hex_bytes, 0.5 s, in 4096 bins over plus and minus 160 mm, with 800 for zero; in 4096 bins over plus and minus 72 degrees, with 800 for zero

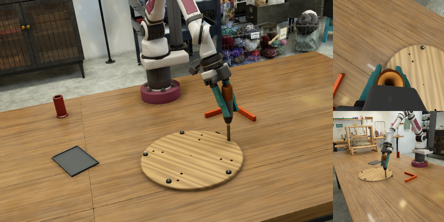R 143 509 985, 29 91 -28, -74 3 -67, 33. Camera 634, -5 45 89, 99 10 0

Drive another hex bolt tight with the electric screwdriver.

800800800800800800FFF
